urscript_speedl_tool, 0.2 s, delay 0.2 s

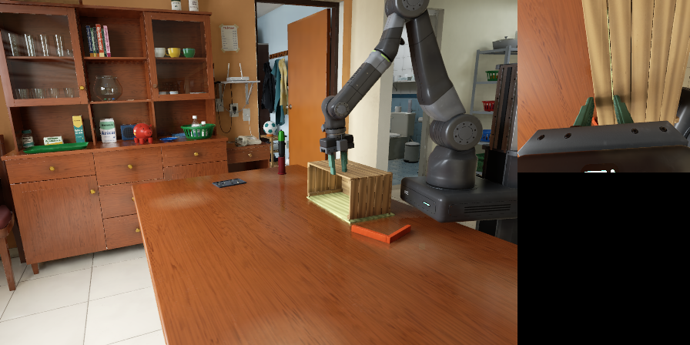R 278 283 1185, 10 99 3, 94 -11 33, 36. Base. Camera 1210, -1 23 97, 100 3 0

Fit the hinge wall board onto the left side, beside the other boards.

speedl(in_tool([0.000, 0.012, -0.002, 0.00, 0.00, 0.00]), a=5)
rq_move(173)
set_base([0.000, 0.000, 0.00])
